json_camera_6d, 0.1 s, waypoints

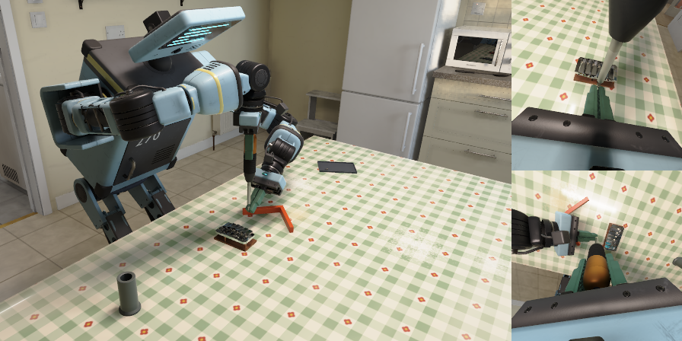R -16 -50 1127, -3 91 41, -10 41 -91, 34. L -14 110 1212, -45 81 -38, -84 -24 48, 2. Base. Camera 1429, 3 -91 -41
{"right": {"position": [-0.016, -0.050, 1.127], "rotation": [0.994, 0.069, -0.081, -0.102, 0.409, -0.907], "gripper": 0.034}, "left": {"position": [-0.014, 0.110, 1.212], "rotation": [-0.299, -0.539, -0.788, -0.840, -0.243, 0.484], "gripper": 0.002}, "base": [0.000, 0.000, 0.000]}

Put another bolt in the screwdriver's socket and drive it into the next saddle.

{"right": {"position": [-0.016, -0.051, 1.127], "rotation": [0.995, 0.055, -0.087, -0.102, 0.405, -0.908], "gripper": 0.000}, "left": {"position": [-0.013, 0.102, 1.209], "rotation": [-0.298, -0.539, -0.788, -0.840, -0.243, 0.485], "gripper": 0.000}, "base": [0.000, 0.000, 0.000]}
